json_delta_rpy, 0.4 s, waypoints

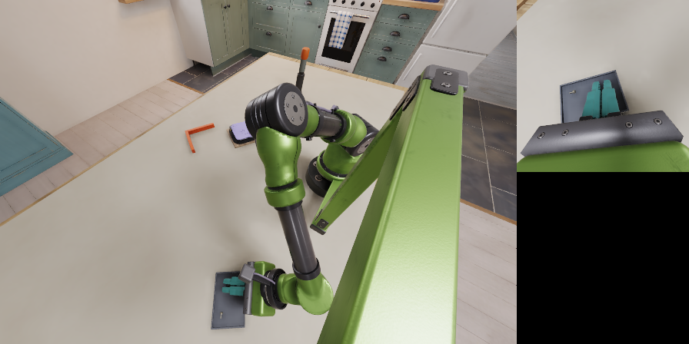R 91 461 781, 67 39 -63, 50 -87 0, 7. Camera 21 439 1297, 33 -49 -81, -83 -56 0

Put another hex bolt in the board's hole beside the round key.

{"arm": {"position": {"x": 0.3, "y": -0.3, "z": 5.0}, "rotation": {"roll": 0.0, "pitch": 0.3, "yaw": -0.3}, "grip": 0.08}}
